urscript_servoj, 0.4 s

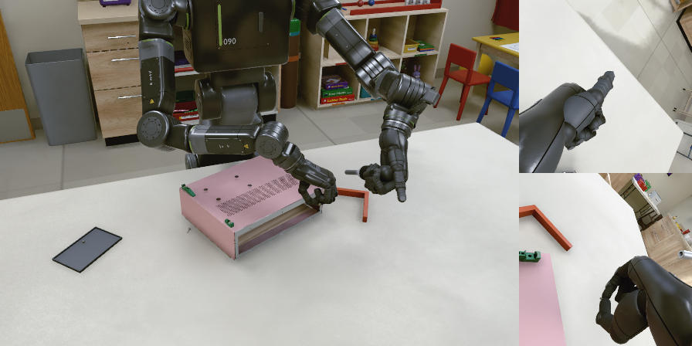R joints 36 11 -56 86 41 -55 -18, 456 81 106, 16 6 -98, 36 92 12, 0, tips 18 39 106, 19 52 108, 7 44 70, -10 41 62, -21 40 57. L joints 61 15 -40 58 64 -65 97, 677 46 307, 14 -94 -31, -56 -34 76, 0, tips 65 -95 80, 21 -39 75, 5 -32 66, -12 -31 66, -29 -46 77. Torso joints 393. Base. Camera 1318 -379 792, -81 28 -52, 32 95 0
servoj([0.6281, 0.1945, -0.9707, 1.5091, 0.7146, -0.9521, -0.3200]) # right
rq_move(255) # right
set_thumb([0.018, 0.039, 0.106]) # right
set_index([0.019, 0.052, 0.108]) # right
set_middle([0.007, 0.044, 0.070]) # right
set_ring([-0.010, 0.041, 0.062]) # right
set_little([-0.021, 0.040, 0.057]) # right
servoj([1.0720, 0.2690, -0.6918, 1.0157, 1.1119, -1.1293, 1.6884]) # left
rq_move(255) # left
set_thumb([0.065, -0.095, 0.080]) # left
set_index([0.021, -0.039, 0.075]) # left
set_middle([0.005, -0.032, 0.066]) # left
set_ring([-0.012, -0.031, 0.066]) # left
set_little([-0.029, -0.046, 0.077]) # left
set_torso([0.393])
set_base([0.000, 0.000, 0.0000])

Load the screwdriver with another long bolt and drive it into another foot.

servoj([0.6172, 0.1306, -0.9581, 1.4059, 0.6536, -0.9069, -0.2610]) # right
set_thumb([0.018, 0.040, 0.106]) # right
set_index([0.019, 0.051, 0.108]) # right
servoj([1.0767, 0.2679, -0.6949, 1.0136, 1.1107, -1.1380, 1.6920]) # left
set_thumb([0.064, -0.096, 0.080]) # left
set_index([0.021, -0.040, 0.071]) # left
set_middle([0.005, -0.035, 0.062]) # left
set_ring([-0.011, -0.032, 0.063]) # left
set_little([-0.029, -0.046, 0.075]) # left
set_base([0.000, 0.000, 0.0002])
